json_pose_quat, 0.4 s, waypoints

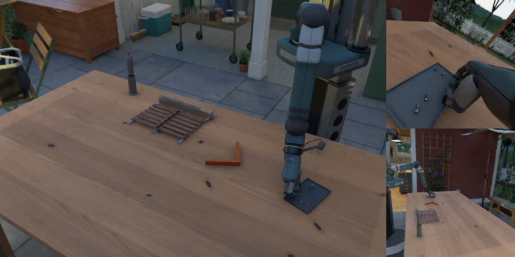R 479 423 1, -7 27 -96, 92 40 5, 3, tips 18 33 107, 19 60 107, 7 43 74. Base. Camera 1239 1015 880, -43 -71 -55, -85 52 -1
{"arm": {"position": [0.479, 0.423, 0.001], "rotation": [0.104, -0.540, -0.829, -0.097], "gripper": 0.003, "thumb": [0.018, 0.033, 0.107], "index": [0.019, 0.060, 0.107], "middle": [0.007, 0.043, 0.074]}, "base": [0.000, 0.000, 0.000]}

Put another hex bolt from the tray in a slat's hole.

{"arm": {"position": [0.477, 0.422, -0.004], "rotation": [0.108, -0.542, -0.828, -0.090], "gripper": 0.000, "thumb": [0.018, 0.038, 0.107], "index": [0.019, 0.053, 0.108]}}
